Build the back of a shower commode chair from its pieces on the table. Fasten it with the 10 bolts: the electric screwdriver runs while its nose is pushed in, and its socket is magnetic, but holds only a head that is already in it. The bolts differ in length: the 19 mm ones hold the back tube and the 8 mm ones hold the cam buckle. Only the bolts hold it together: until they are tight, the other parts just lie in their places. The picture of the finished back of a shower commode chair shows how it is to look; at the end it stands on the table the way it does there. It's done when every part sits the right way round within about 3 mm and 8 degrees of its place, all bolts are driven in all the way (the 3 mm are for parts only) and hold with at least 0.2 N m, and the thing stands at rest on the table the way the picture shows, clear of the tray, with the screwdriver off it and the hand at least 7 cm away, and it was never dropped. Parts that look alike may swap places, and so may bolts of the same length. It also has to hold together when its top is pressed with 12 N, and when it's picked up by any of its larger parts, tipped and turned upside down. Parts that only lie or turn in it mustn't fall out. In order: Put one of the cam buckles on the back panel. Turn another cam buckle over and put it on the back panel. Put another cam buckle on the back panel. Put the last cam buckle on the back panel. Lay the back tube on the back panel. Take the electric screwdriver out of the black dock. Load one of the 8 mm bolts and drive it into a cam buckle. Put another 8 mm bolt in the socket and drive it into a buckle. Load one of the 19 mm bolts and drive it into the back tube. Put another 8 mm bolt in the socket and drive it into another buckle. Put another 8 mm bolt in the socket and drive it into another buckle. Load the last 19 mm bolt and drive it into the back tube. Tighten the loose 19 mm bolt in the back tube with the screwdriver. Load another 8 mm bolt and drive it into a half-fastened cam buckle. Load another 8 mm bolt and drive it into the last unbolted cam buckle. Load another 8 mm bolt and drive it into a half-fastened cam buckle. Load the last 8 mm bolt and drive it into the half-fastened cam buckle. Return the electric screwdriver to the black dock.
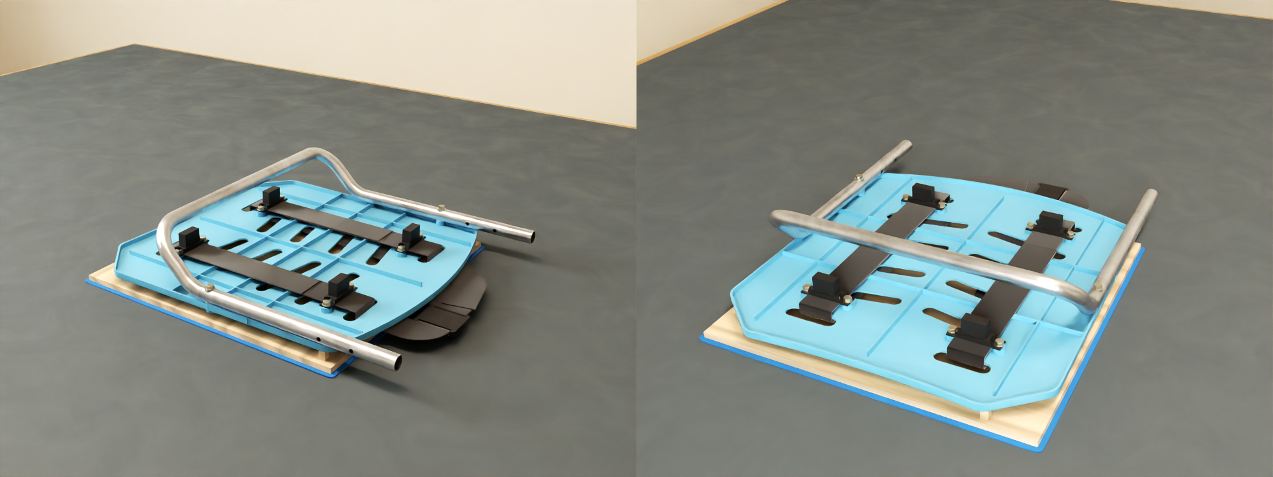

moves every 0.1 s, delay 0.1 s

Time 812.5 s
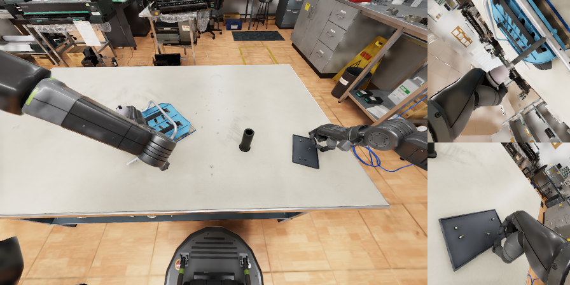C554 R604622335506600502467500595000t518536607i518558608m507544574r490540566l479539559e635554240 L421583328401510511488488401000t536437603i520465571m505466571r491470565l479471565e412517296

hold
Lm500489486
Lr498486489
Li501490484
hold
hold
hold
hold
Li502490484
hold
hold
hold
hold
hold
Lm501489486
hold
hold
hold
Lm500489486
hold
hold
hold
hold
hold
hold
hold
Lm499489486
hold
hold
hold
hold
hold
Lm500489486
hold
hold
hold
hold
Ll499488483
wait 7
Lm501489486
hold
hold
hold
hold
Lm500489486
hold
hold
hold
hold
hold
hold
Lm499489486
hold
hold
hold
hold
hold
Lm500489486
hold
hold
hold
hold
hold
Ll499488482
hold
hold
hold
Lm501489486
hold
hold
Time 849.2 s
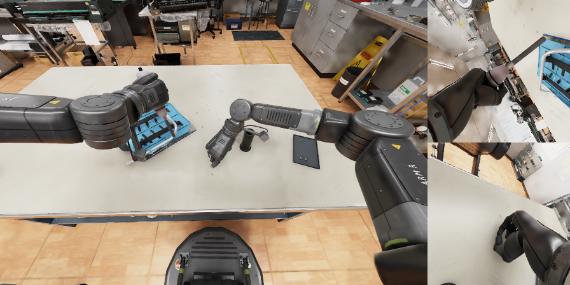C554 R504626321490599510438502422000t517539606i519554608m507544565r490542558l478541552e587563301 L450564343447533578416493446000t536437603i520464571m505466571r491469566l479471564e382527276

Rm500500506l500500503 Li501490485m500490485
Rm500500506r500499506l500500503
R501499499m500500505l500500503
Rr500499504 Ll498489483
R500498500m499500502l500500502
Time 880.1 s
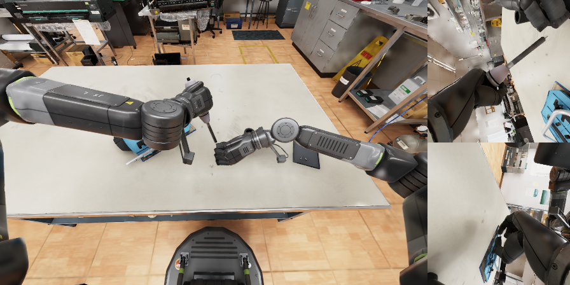C554 R504610321438559552436502423000t517536606i519558608m506543574r490540566l479539559e614573278 L482572343464548580410506456000t536437603i520464571m506466570r491470565l479471564e402531296

Ll499489483
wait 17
Lm499488488
hold
hold
hold
hold
hold
hold
hold
hold
hold
hold
hold
Lm500488489
hold
Li501490484
hold
hold
hold
hold
hold
Lm500488488
hold
hold
hold
hold
Lr499487488
hold
hold
hold
Li502490485
hold
hold
hold
hold
hold
hold
hold
Lr498487488
hold
hold
hold
hold
Li501490485
hold
hold
hold
hold
hold
L499498500
L494496508500500500500l500488482
R500498499 L487493518500499501500
R502495501499502501500 L478488531501497503500e489495491
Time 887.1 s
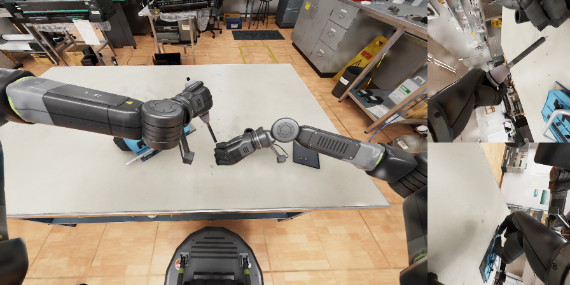C554 R504610321438559552436502423000t517536606i519558608m506543574r490540566l479539559e614573279 L482572344463548580410506456000t536437603i520464570m506466570r491469565l479471564e402531295

R505489503498504501500 L472485541502496504500
R510481507497507502500 L469483546502495504500
R515474511496509502500 L468484546502495504500e492496493
R520467514495512503500 L464483543502494505500
R523463516494514503500 L460483539503493507500
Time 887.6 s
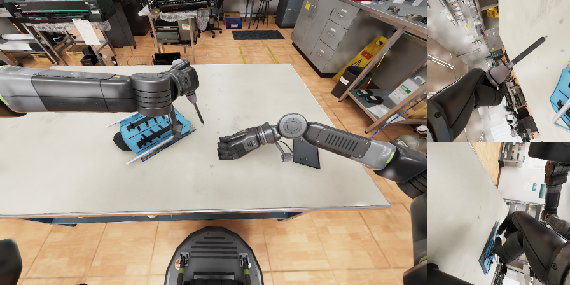C554 R508604324441560555430498428000t517536606i519558608m506543574r490540566l479539559e616570276 L469566363455543579413501450000t536437603i520464570m506466570r491470565l479471564e397530291

R525459518493515504500e514480488 L454486532504491509500
R526457519493516504500 L450489527505490511500
R526457519493516504500 L449495525506489511500l499489483e494501496
R526457518493516504500 L449499528506489510500
R526459519493517504500 L452505531505490509500
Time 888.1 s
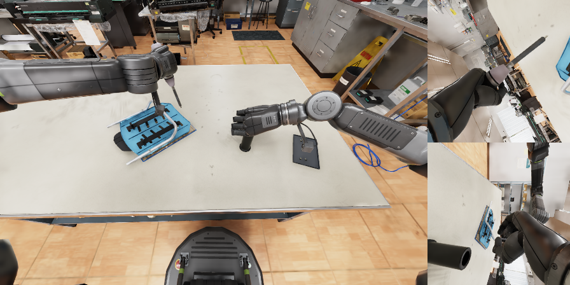C554 R521584334453563562415485450000t517536606i519558608m506543574r490540566l479539559e624559270 L445561380437527572423492436000t536437603i520464570m506466570r491469565l479471564e393529289

R527460519492518505500 L455510534504491508500
R529463519492520505500e509480488 L459515535503492508500e507512509
R532467518491521505500 L464518533503493507500
R534474516490523506500 L474521525503495505500
R535479514489525506500 L484524515
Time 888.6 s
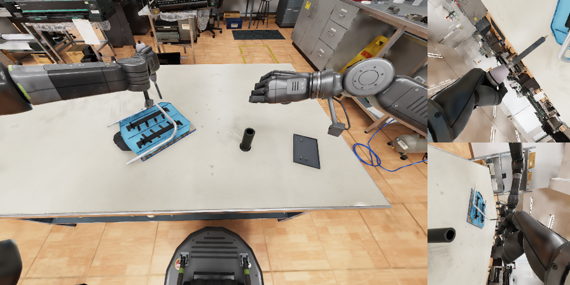C554 R536567343468569565405473482000t517536606i519558608m506543574r490540566l479539559e628550263 L424567396424513564435487425000t536437603i520464570m506466570r491469565l479471564e396535292

R535485512488527506500 L493527506501499501500
R534490510489526506500 L497526500e504513505
R530495508490523506500 L500522498
R524497505492518505500 L500517498m499488489
R514498502495511503500 L500510499
